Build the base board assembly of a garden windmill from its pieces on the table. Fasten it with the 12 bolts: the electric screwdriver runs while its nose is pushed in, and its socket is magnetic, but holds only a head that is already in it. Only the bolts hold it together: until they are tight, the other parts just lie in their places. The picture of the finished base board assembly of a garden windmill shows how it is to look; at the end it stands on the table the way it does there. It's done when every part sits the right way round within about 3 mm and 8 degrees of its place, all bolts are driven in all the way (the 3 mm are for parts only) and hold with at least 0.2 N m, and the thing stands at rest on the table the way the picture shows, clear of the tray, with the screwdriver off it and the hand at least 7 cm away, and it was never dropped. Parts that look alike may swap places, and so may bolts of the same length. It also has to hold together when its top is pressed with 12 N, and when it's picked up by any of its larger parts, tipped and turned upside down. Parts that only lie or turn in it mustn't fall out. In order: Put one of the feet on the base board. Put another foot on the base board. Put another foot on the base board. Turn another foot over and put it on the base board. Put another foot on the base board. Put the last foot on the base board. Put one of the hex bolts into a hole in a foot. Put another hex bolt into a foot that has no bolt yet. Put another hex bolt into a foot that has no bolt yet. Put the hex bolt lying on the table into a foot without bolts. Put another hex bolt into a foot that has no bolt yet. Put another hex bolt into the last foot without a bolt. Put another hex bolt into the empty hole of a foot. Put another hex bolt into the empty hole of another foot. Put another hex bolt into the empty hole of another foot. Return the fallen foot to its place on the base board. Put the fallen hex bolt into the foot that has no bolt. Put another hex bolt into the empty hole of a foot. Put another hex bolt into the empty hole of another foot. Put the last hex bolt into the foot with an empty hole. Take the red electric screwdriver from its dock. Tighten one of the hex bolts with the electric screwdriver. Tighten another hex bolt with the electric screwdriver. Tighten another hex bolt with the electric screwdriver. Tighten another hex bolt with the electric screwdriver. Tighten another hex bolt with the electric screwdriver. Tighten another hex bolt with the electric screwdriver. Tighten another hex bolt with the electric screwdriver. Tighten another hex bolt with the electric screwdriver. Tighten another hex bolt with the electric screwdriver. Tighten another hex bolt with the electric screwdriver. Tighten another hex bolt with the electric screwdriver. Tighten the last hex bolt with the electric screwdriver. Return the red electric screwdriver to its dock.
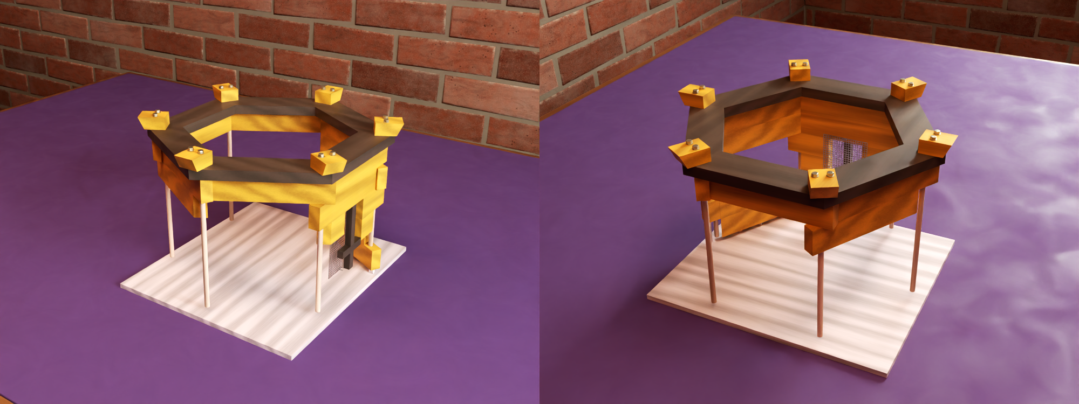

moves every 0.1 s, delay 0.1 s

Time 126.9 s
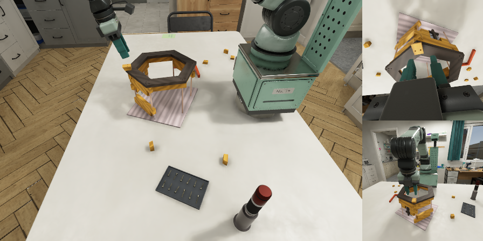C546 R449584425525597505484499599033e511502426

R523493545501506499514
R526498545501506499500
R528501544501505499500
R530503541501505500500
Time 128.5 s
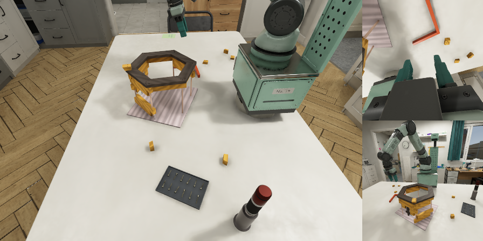C546 R507593491528596500513497599047e537481455

R536515529500503500500
R537517529500503500500
R539518529500503500500
R540519528499503500500
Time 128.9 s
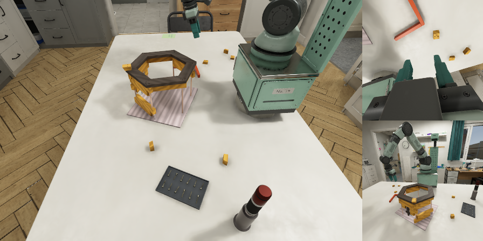C546 R524601505529596498517497598047e541483464

R541519526
R540519524500502501500
R540519522500502501500
R541521521500502501500
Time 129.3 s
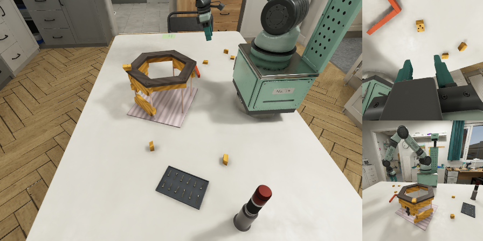C546 R543609516528596496521498598047e545486475

R542522521500502501500
R542524519500502501500
R542525516500502501500
R539526513
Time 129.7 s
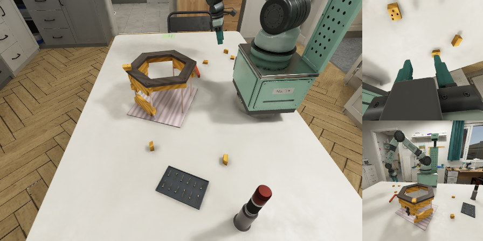C546 R561619525526596494524499597047e552492487

R534525511500501501500
R526524508
R519521506
R512517503
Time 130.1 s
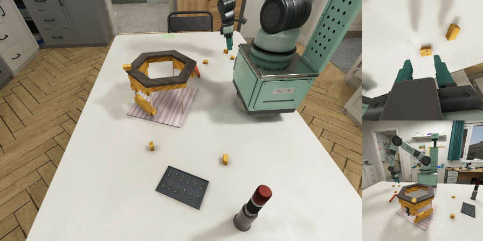C546 R576630530525597494526500597047e560500497

R506512501
R502506500
hold
R500500500
